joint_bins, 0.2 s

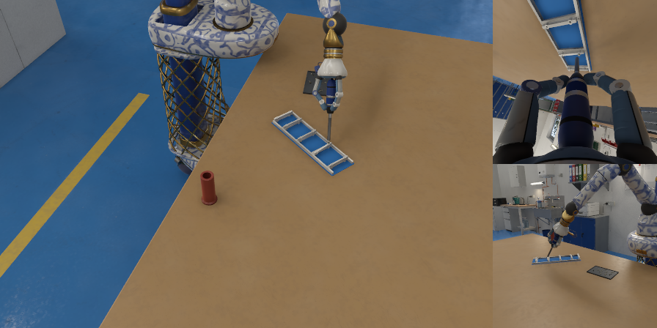R joints 11 44 -26 97 -21 19 -19, 530 -380 136, 16 -54 -83, 98 21 5, 20, tips 0 -18 145, 20 11 146, -12 7 146. Torso joints 530. Base. Camera 670 -1578 1056, -24 67 -71, 95 33 -1

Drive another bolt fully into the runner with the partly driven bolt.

128 128 128 128 128 128 128 32 128 128 128 127 129 127 128 128 128 128 128 128 128
